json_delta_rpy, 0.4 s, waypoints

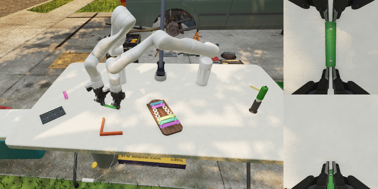R 357 -404 26, 1 3 -100, -96 27 0, 7. L 389 -287 26, -1 -3 -100, -97 26 0, 7. Camera 1209 -29 790, -78 -9 -62, -9 100 -3

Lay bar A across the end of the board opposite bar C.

{"right": {"position": {"x": 0.7, "y": 5.4, "z": 21.2}, "rotation": {"roll": 0.3, "pitch": -0.1, "yaw": 0.1}, "grip": 0.10}, "left": {"position": {"x": -1.5, "y": -0.1, "z": 22.1}, "rotation": {"roll": -0.3, "pitch": 0.0, "yaw": -0.1}, "grip": 0.10}}
